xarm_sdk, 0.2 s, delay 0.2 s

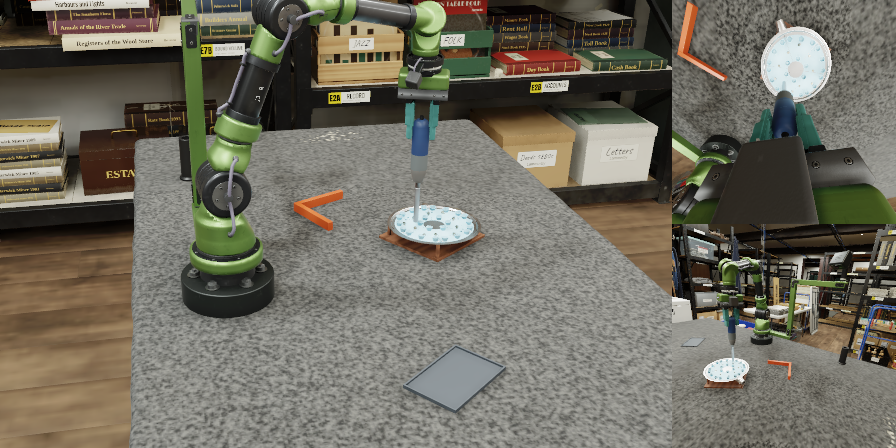R 401 135 1006, 1 4 -100, 94 -34 0, 34. Camera -90 -1337 1534, 19 88 -43, 98 -21 1
arm.set_servo_cartesian([400.6, 135.2, 1006.3, -179.8, -2.5, 69.8])
arm.set_gripper_position(304)

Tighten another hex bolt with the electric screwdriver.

arm.set_servo_cartesian([402.8, 146.6, 1008.7, -179.8, -2.6, 69.9])
arm.set_gripper_position(0)
